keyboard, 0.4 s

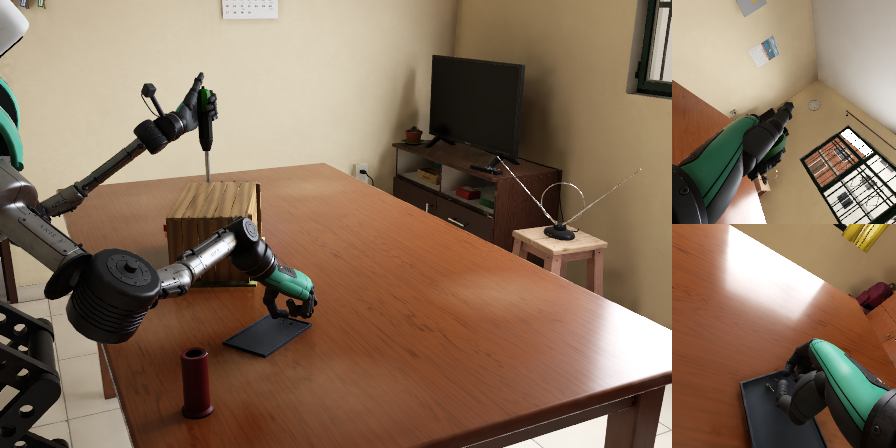R -86 568 1195, -5 98 17, 97 0 26, 0, tips 18 37 107, 18 58 108, 6 44 74, -10 40 66, -22 39 60. L -273 212 1706, 94 -22 26, 29 15 -95, 0, tips 67 -95 79, 21 -37 82, 6 -28 70, -10 -29 70, -29 -44 76. Base. Camera 582, 0 30 95, 100 0 0

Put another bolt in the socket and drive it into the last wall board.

R> a1 f8 w1 L> r4 s1
